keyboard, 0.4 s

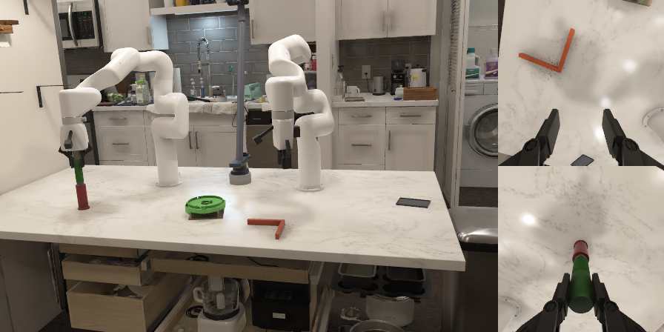R -703 406 1877, 0 100 -4, -100 0 -9, 30. L 104 391 1650, 0 100 0, -17 0 99, 60. Camera 603, -1 24 97, 100 5 0

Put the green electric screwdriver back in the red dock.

R> z17
